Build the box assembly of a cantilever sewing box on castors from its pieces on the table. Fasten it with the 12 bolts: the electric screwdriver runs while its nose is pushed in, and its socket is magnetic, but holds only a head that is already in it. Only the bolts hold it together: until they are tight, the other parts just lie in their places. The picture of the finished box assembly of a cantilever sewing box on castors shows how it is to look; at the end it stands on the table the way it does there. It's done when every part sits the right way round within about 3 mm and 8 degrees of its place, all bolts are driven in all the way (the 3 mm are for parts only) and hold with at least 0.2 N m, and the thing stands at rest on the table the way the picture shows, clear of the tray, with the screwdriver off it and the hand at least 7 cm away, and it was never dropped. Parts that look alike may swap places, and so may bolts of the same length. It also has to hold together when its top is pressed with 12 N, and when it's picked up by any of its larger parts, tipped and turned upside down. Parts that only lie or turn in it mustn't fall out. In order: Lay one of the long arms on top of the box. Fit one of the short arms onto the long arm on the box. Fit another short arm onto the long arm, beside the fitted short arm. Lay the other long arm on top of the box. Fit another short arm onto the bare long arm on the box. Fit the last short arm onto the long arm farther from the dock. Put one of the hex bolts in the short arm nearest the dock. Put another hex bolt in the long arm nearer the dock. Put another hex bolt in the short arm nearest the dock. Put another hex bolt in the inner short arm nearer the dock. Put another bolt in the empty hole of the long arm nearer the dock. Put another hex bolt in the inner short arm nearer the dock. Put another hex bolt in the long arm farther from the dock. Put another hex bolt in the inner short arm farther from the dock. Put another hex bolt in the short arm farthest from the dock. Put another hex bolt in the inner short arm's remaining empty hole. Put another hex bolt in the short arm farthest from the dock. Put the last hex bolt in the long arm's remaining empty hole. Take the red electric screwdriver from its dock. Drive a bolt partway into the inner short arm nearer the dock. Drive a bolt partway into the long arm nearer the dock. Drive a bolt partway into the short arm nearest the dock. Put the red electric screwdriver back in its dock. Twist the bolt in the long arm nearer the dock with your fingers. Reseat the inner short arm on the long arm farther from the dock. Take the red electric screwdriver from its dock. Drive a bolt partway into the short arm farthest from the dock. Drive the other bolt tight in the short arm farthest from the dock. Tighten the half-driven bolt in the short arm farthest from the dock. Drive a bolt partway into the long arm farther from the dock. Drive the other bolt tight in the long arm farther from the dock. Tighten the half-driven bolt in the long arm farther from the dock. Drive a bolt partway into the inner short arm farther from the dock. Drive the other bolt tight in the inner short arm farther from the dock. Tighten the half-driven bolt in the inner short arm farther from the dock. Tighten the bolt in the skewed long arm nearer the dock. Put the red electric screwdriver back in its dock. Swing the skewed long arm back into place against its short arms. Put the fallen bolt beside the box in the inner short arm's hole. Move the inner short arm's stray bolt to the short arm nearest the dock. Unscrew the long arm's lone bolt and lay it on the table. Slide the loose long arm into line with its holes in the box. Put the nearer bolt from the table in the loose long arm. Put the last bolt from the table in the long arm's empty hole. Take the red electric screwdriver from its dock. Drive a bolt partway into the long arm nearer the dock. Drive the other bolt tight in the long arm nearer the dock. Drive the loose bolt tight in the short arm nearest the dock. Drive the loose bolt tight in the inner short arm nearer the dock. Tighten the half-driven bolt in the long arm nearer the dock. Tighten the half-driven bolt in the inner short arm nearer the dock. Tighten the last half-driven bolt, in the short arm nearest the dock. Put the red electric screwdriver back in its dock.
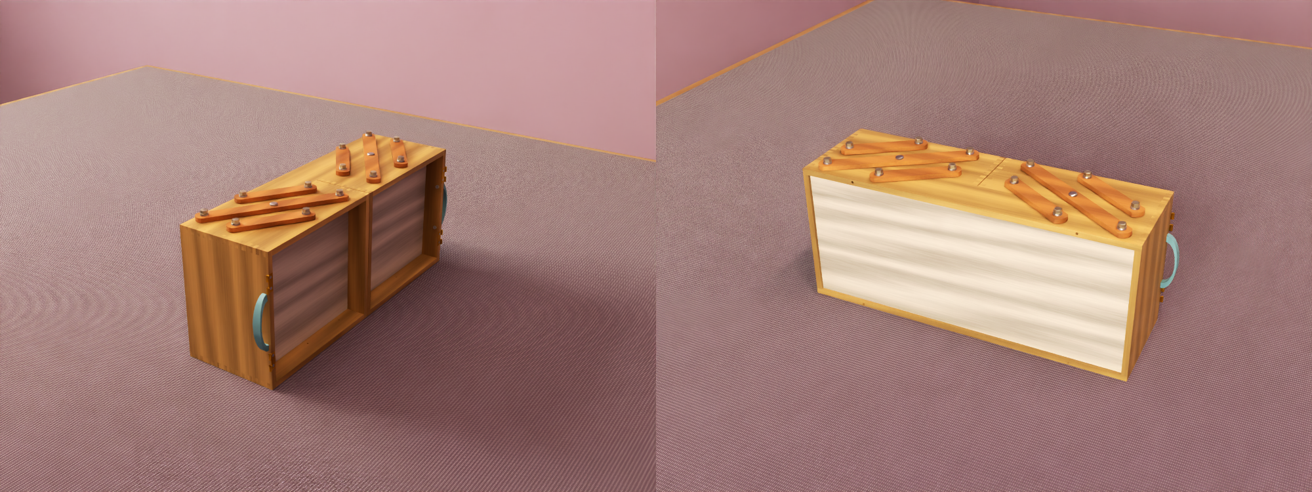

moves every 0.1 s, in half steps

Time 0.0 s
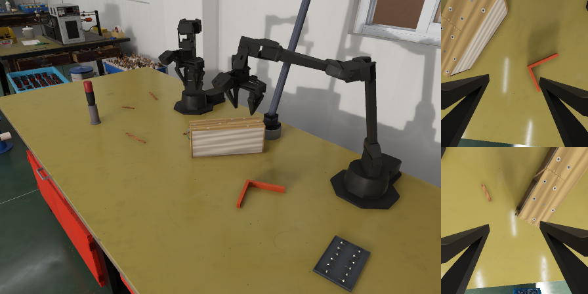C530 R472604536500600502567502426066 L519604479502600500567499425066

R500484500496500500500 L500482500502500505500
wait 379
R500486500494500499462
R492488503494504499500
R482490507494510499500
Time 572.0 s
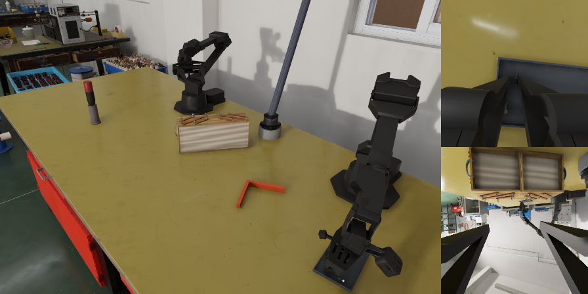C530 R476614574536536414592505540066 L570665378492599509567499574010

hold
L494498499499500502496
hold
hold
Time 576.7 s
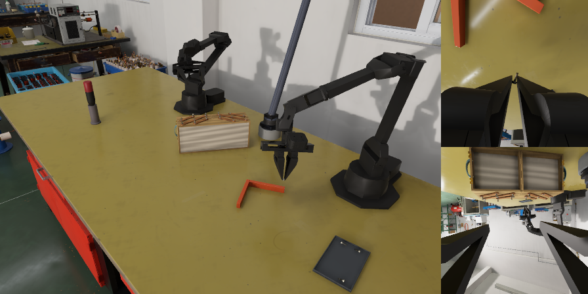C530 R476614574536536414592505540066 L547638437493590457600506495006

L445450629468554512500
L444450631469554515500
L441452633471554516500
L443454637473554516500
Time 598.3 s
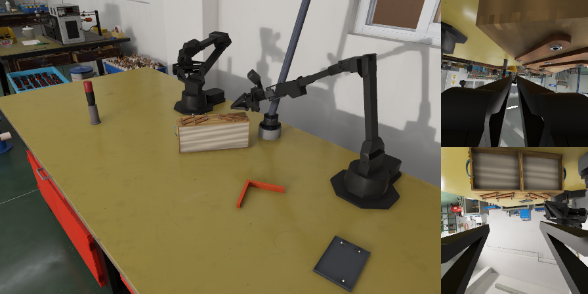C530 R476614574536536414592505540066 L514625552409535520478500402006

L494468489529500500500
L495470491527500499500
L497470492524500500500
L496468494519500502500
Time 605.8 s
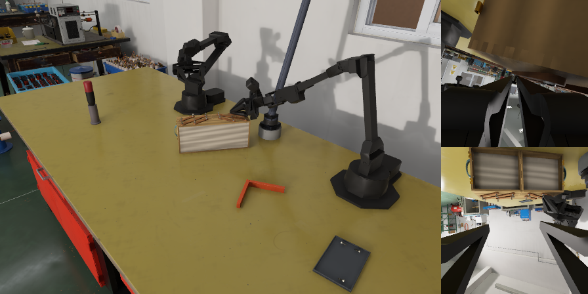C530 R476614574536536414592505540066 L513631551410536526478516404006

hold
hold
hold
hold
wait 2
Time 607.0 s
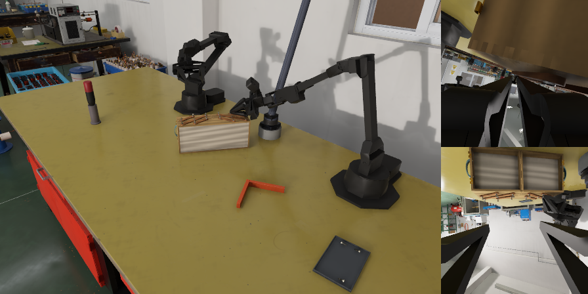C530 R476614574536536414592505540066 L513631551410536526478516404006

hold
hold
hold
hold
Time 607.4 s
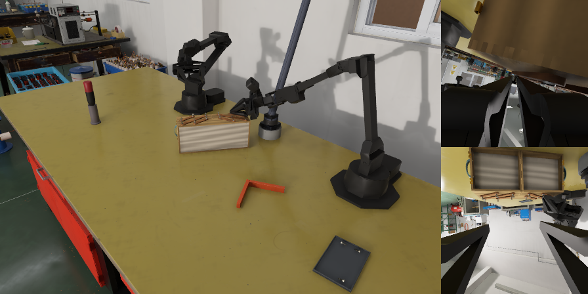C530 R476614574536536414592505540066 L513631551410536526478516404006

hold
hold
hold
hold
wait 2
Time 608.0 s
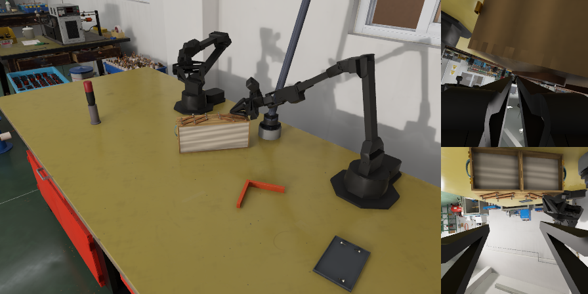C530 R476614574536536414592505540066 L513631551410536526478516404006

hold
hold
hold
hold
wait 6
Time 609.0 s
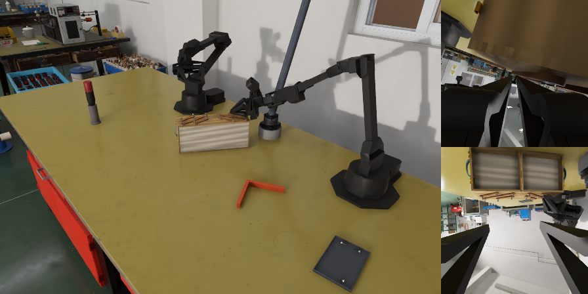C530 R476614574536536414592505540066 L513631551410536526478516404006

hold
hold
hold
hold
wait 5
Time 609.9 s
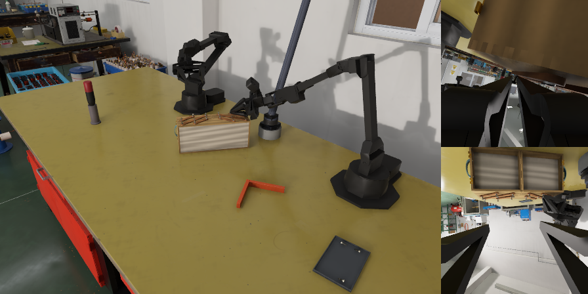C530 R476614574536536414592505540066 L513631551410536526478516404006

hold
hold
hold
hold
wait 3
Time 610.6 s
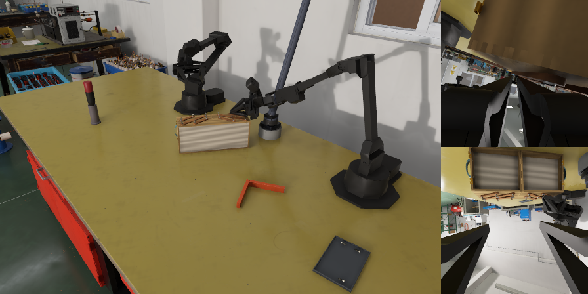C530 R476614574536536414592505540066 L513631551410536526478516404006

hold
hold
hold
hold
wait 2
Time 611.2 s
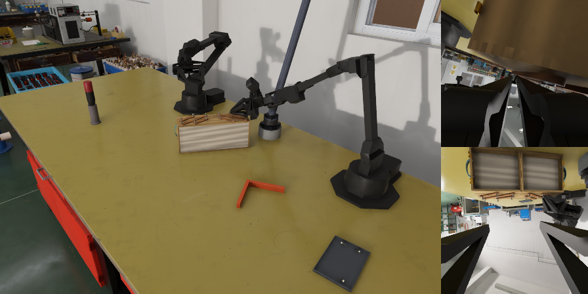C530 R476614574536536414592505540066 L513631551410535526478516404006

hold
hold
L494494493502498501509
hold
hold
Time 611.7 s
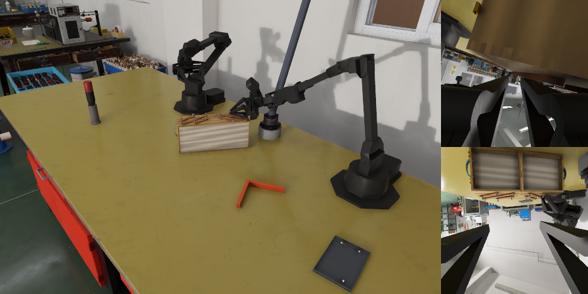C530 R476614574536536414592505540066 L513631551410536526478516404015

hold
L497488497
L502474501503500503500
L507462503505500504500
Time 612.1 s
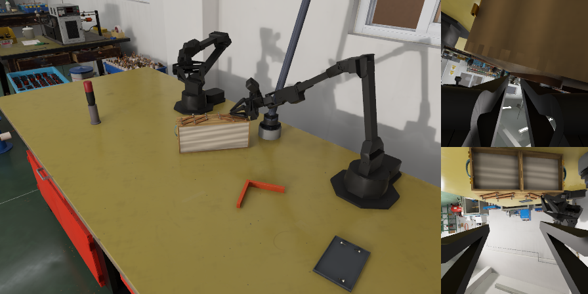C530 R476614574536536414592505540066 L513632551410536526479516404015

L514450504504500506500
L520440500503500508500
L522436486499498508500
L519436467493494506485
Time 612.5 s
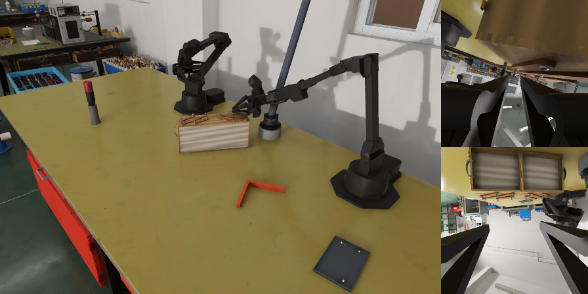C530 R476614574536536414592505540066 L515629550410536525479514403015

L512440439485486504500
L508444418477480503500
L504452392470472500500
L502462372462468496500
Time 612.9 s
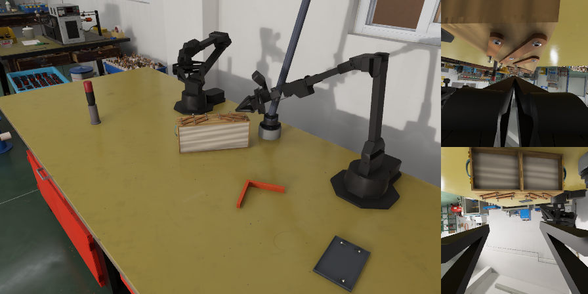C530 R476614574536536414592505540066 L517624538408539510488496401000

L505472356458466492500
L510482349457466488500
L517488348457468483500
L521492350459470479500
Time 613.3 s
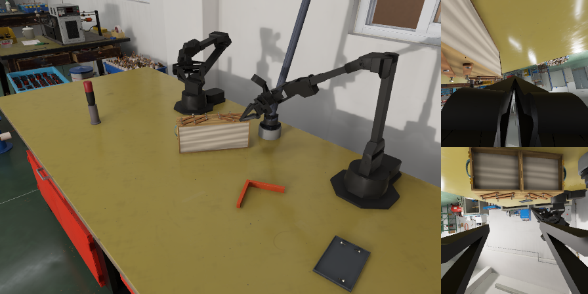C530 R476614574536536414592505540066 L519624515413546483503470405000

L527496350461472474500
L531498352463472470500
L536502356466474467500
L540504360468478464500
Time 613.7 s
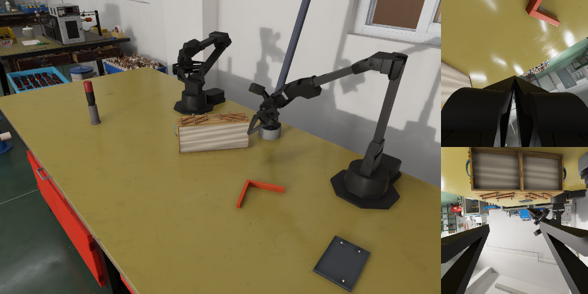C530 R476614574536536414592505540066 L523626495424553463507450414000

L544506362472480459500
L550506364478482457500
L556506365482482457500
L561510367485486454500
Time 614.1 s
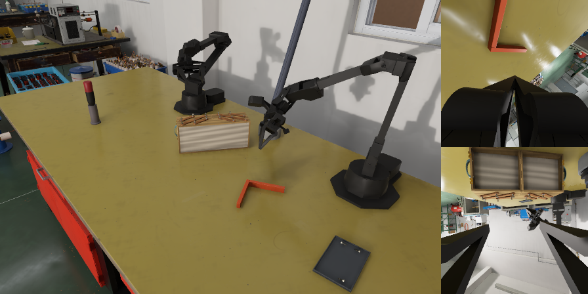C530 R476614574536536414592505540066 L532630471445564446498434425000

L566514372488488453500
L568520377493490451500
L572522379500492452500
L573524379504496451500
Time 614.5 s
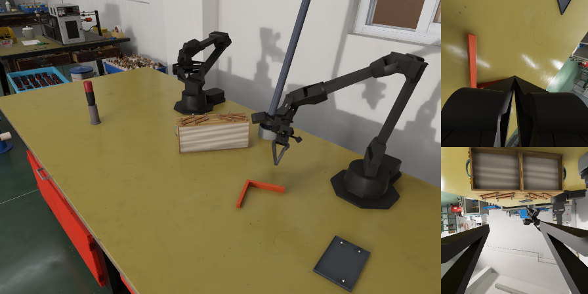C530 R476614574536536414592505540066 L542634452468574440480433428000

L578524384510498454500
L584526386514500454500
L586526390520502456500
L588526390525506459500
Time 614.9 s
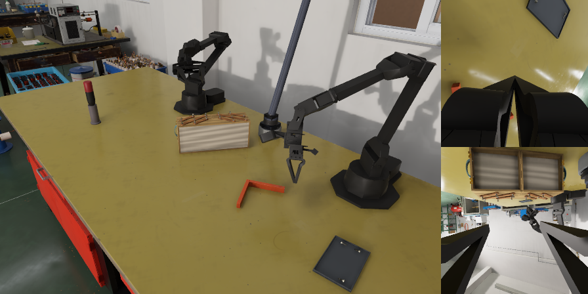C530 R476614574536536414592505540066 L556640434490584446461447425000

L589524393529508465500
L588524395532510468500
L585526398536514474500
L582526399539516480500
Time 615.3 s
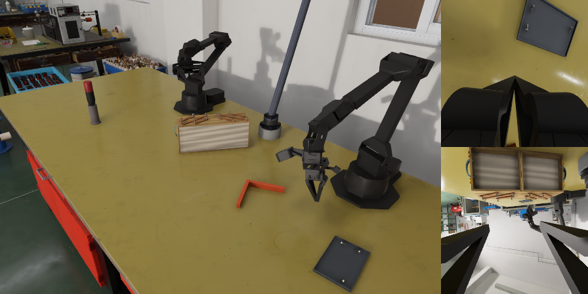C530 R476614574536536414592505540066 L570645417504593463444471422000

L581530402541518487500
L573528405539518496500
L561528418534516502500
L547530433528514506500
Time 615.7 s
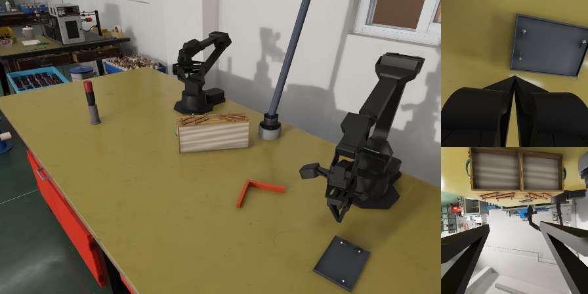C530 R476614574536536414592505540066 L583651404507598484434493426000

L533530451521512507500
L521530468515508507500
L512526483509504504500
L503520493
